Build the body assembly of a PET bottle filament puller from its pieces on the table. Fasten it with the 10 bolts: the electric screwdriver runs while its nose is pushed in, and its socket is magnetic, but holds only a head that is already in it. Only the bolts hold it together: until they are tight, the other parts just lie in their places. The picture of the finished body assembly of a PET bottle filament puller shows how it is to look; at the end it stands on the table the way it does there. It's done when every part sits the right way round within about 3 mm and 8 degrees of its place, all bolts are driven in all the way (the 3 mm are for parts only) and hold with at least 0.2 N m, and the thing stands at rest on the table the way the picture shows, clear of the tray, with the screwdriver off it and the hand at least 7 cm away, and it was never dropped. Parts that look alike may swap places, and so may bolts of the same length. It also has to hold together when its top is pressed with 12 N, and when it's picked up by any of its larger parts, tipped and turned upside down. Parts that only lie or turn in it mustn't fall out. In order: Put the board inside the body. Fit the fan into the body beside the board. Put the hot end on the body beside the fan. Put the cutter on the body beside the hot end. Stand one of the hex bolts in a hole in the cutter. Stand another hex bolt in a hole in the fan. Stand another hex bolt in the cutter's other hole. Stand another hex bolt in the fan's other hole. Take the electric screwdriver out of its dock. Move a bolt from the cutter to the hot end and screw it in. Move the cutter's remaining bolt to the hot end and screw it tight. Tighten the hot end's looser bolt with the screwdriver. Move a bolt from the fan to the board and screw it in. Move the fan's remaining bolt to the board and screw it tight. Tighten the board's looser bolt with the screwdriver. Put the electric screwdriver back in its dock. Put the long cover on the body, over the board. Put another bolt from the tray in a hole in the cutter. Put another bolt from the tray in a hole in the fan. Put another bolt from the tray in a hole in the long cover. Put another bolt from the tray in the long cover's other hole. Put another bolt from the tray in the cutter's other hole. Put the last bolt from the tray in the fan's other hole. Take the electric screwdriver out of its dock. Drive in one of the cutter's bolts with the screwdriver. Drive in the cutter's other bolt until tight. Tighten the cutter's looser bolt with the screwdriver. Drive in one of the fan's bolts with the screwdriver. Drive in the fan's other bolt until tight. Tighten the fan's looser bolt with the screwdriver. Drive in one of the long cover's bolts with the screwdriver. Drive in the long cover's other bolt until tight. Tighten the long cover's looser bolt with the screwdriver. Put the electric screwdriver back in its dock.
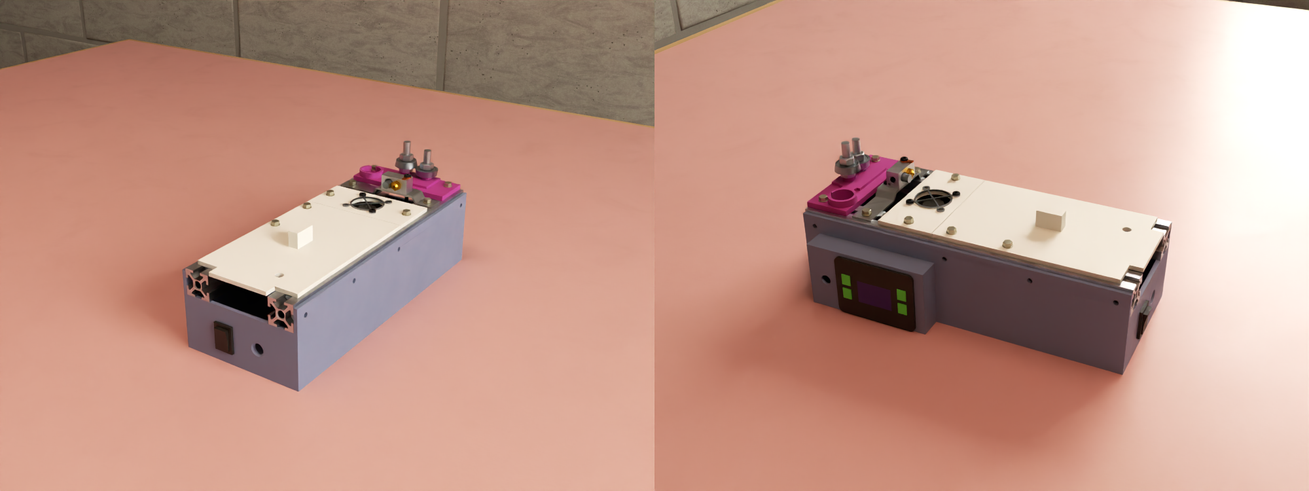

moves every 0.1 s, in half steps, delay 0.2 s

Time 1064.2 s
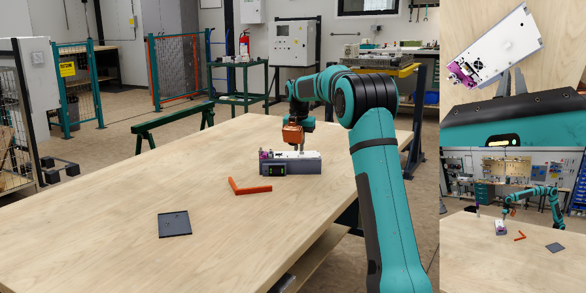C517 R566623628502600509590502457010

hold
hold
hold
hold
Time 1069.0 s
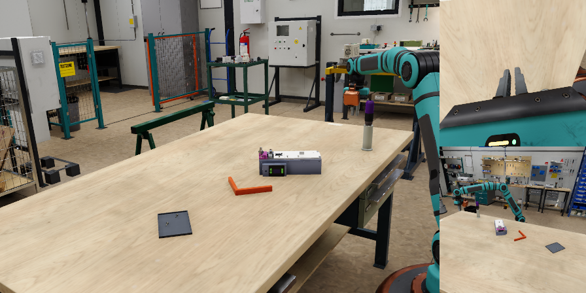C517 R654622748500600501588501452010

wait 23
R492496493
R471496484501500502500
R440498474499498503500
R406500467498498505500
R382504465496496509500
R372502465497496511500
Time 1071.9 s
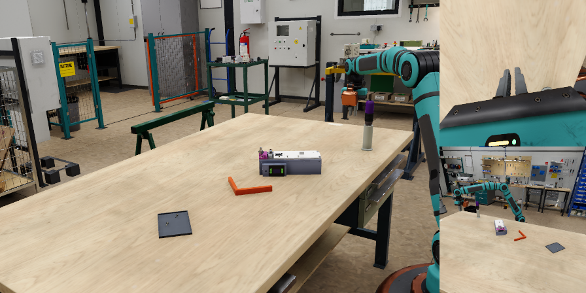C517 R650622746499600501588501452010

R370500466496496514500
R369500463496496514500
R369502458496496514500
R370502455495496512500
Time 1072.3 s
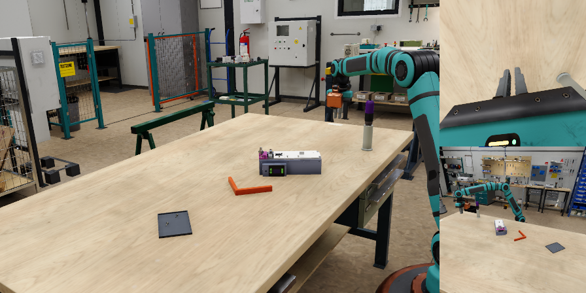C517 R629623740494600499589505454010

R371500450495496512500
R371502449493496513500
R373502448493496513500
R375500446493498513500
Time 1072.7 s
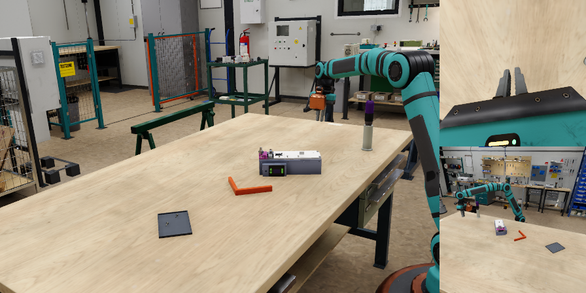C517 R606624733487599496589509456010

R375498441493498512500
R376498438492496511500
R379500435492496511504
R380504432492496511500
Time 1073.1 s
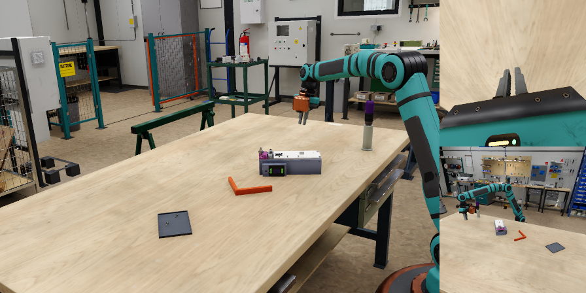C517 R584624724481598491589513456010

R383504428492498511497
R383502423492496511500
R387500421491496509500
R388498418489496510500
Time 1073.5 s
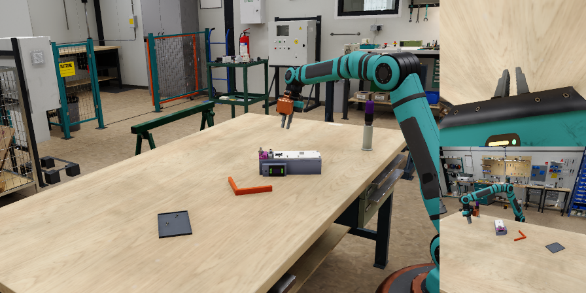C517 R563625713476596486589516458011

R390500417489498510500
R391500414489498510500
R394500411488498508500
R398502407488496508500
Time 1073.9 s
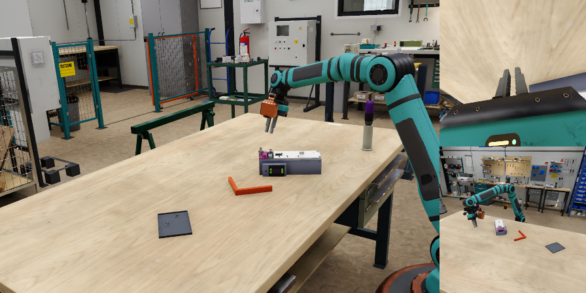C517 R543626699472594480589518459011

R401502403488496508500
R404502399488496508500
R407502395488498508500
R409502394487498506500
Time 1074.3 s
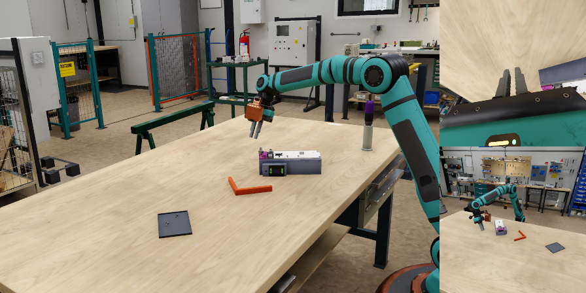C517 R525627684468591473589519459011

R413502393487498506500
R415502394487496506500
R419504392487496506500
R423502392486496504500
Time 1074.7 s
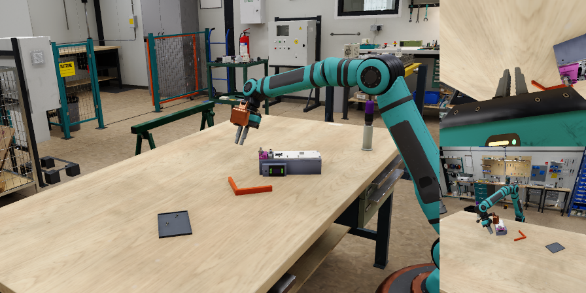C517 R509627666466588466589519459011

R425502389486498504500
R428502388486498504500
R429502385486498504500
R432502382486496502500
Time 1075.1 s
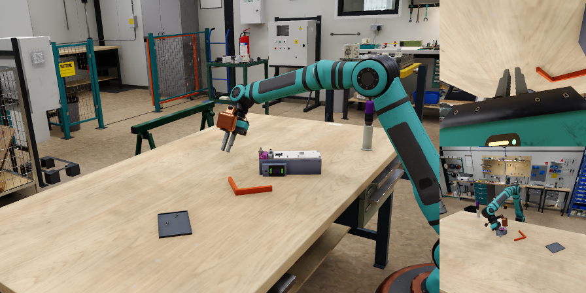C517 R495628647465584459590518459011

R434502381486496502500
R436502380485496500500
R440502378485498500500
R443502374485498500500
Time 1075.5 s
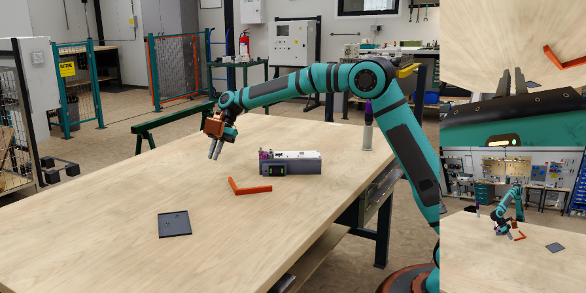C517 R483629627464580452590516459011

R447502373485498500500
R452500370485496500500
R455500371485496500500
R458502372487496499500
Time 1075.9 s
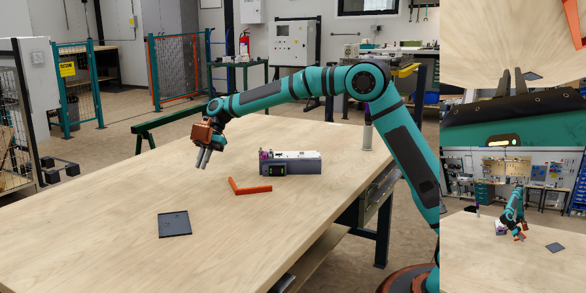C517 R472630606465576444591512459011

R461502373486498498500
R464504372486498497500
R468504370484496498500
R470504371484496498500
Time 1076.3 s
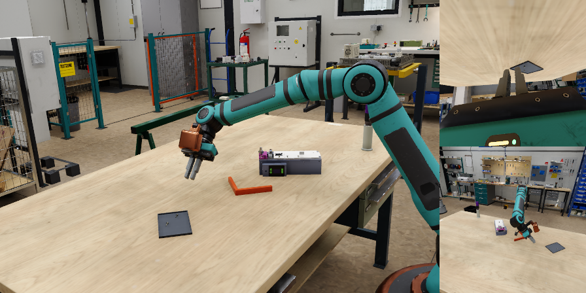C517 R465631584467571438592508461011

R475510376486496497500
R482520390488498496500
R490530413490498498500
R496538448
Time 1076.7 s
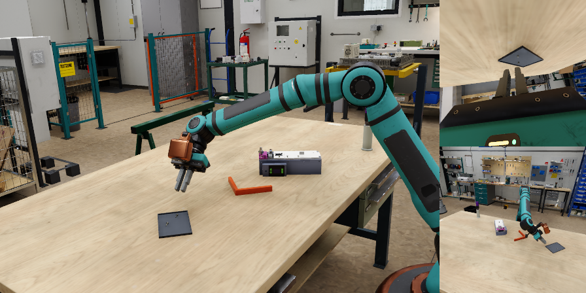C517 R459632561470566431592502462011

R500538474
hold
hold
R503498501
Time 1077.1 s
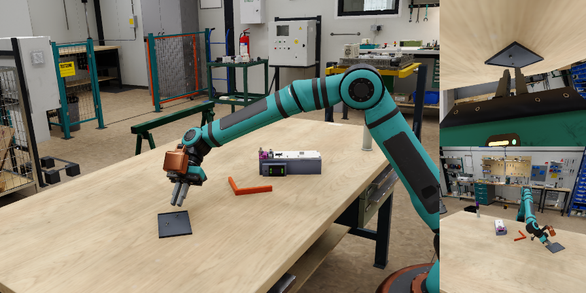C517 R457639550471563428593500463011

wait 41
R502498499
R502506499498498501500
R501514497497496499500
R501522497497494499500
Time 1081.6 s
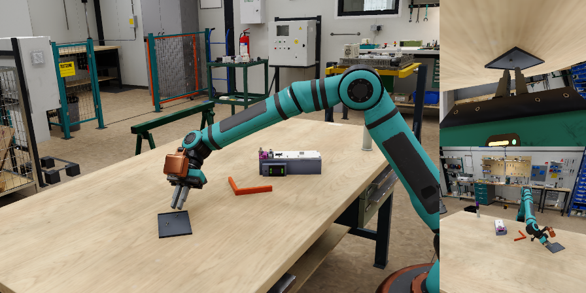C517 R457640549471563428593500463011

R503522497500494500500
R503516497
R504512499
hold
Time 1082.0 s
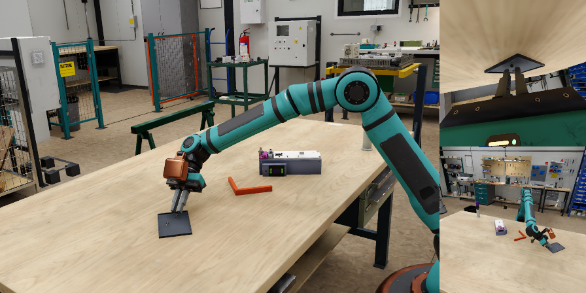C517 R457644549474562426594499465011

hold
R502502499
R502502499500500500489
hold
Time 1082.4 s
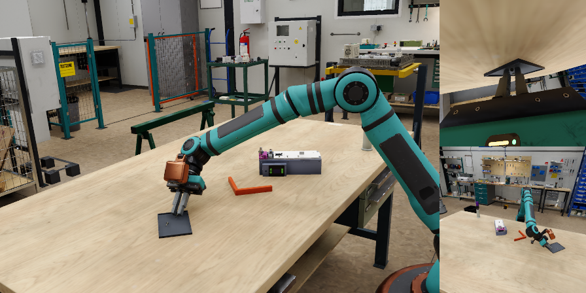C517 R457645549474563426594499466011

hold
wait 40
R502500499
R503486501501502497500
R506468504501502496500
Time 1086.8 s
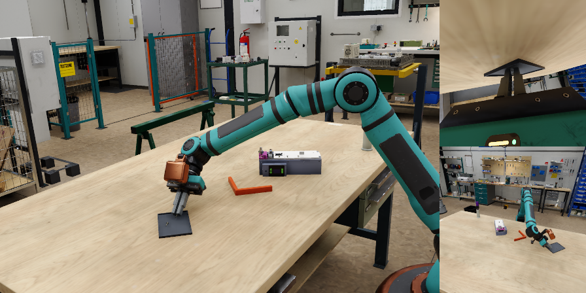C517 R457645549474562426594500466006

R519448523499512485500
R538440550496524472500
R557444576494538457500
R569454594492546447500
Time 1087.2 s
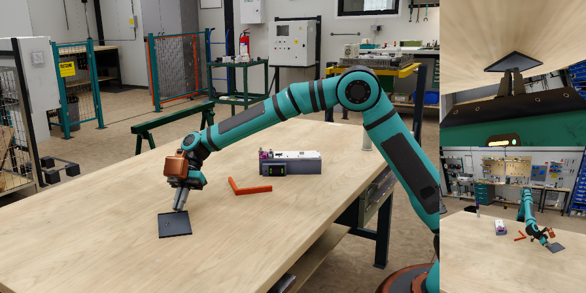C517 R459640551474564427593494463006

R577462602492550441500
R579468606494554440500
R580472608495556439500
R577474606496556439500
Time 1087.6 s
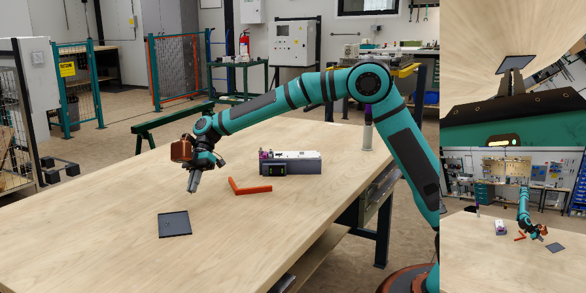C517 R470633567476568430573465441006

R576476604495558439500
R575474605498560440500
R578474607497562440500
R580472607499562441500
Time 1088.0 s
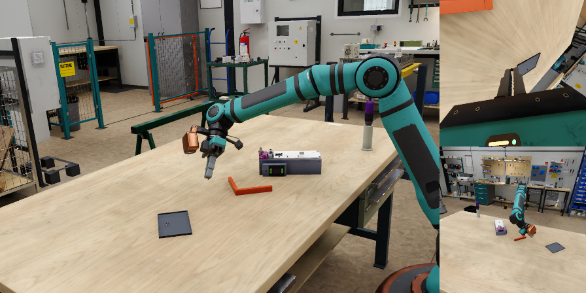C517 R483628585479573435532443425006

R581472609497564443500
R582472610500566442500
R581474612501568443500
R576476611502568442500
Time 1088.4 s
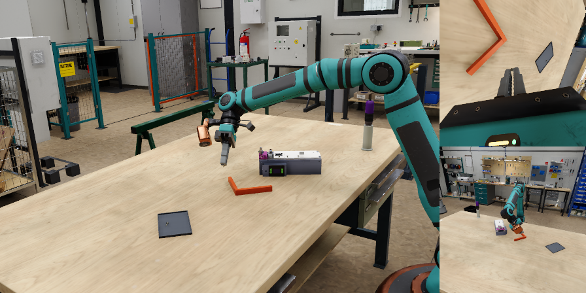C517 R497624604482578441481438424006

R574474608501570443500
R574470605501570444500
R577470604501572445500
R578472606503572445500
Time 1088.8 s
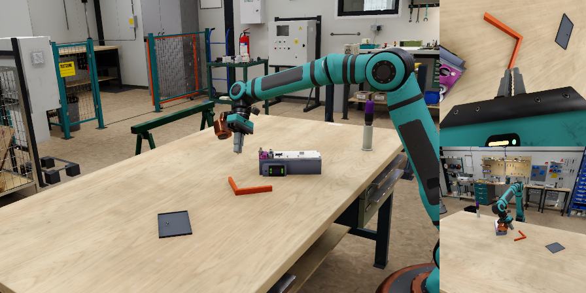C517 R509620623486583446433452443006

R577486605505574446500
R575498602506572448500
R568522585504562455500
R557542566503548466500
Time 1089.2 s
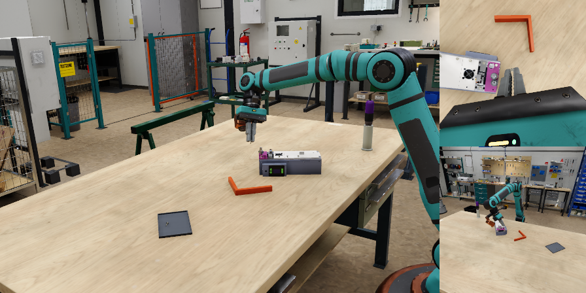C517 R523616642492587452404479479006

R536556538503530478500
R518560518
R506546504
hold
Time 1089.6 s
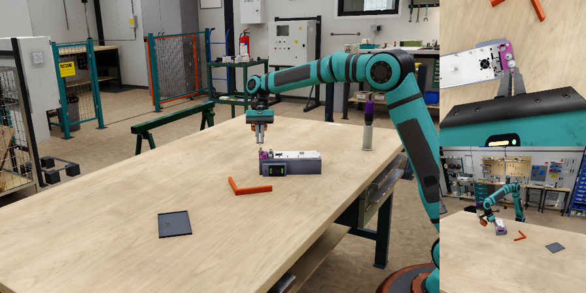C517 R532624653496589454400499506006

hold
hold
hold
hold
hold
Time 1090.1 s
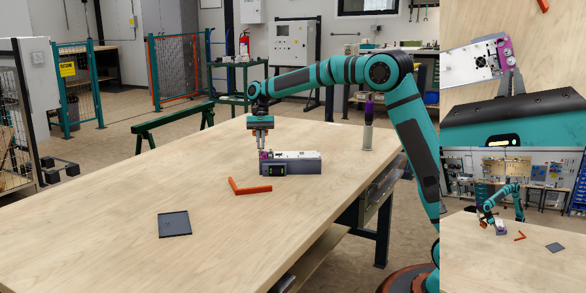C517 R532628653496589455400499507006

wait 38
R502500498
R502502500
R504506502
hold
R502504500
R500502498
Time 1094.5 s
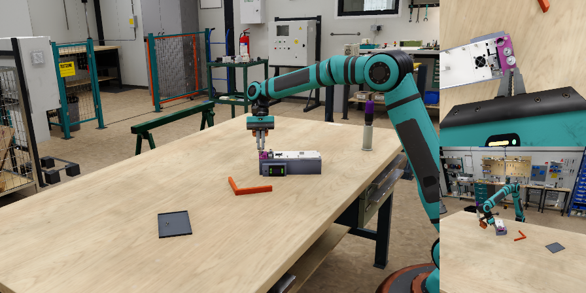C517 R532629653496589455400499507006

R500504498
hold
hold
hold
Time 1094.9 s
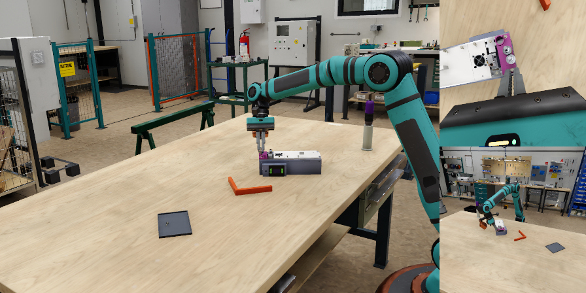C517 R532630654496589455400499507006

R500496498
hold
hold
hold
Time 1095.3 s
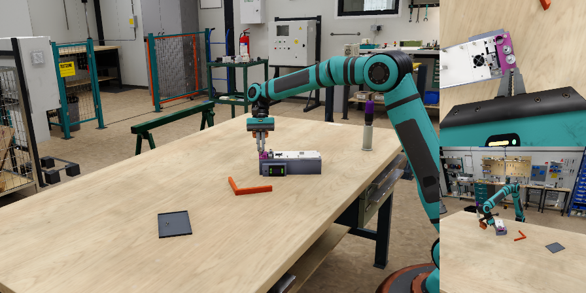C517 R532630654496589455400499507006

hold
hold
hold
hold
hold
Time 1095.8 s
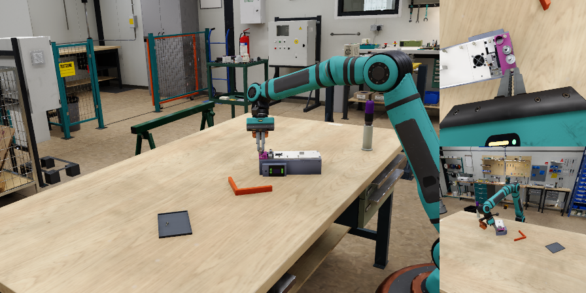C517 R532630654496589455400499507006

hold
hold
hold
hold
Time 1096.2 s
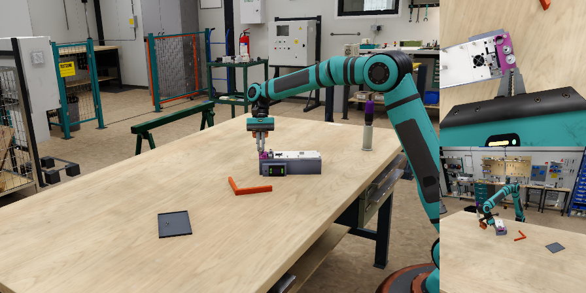C517 R532630654496589455400499507006

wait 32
R500498498500502500514
R500498498500502500504
R502496498
R502478496
R502452494500498500500
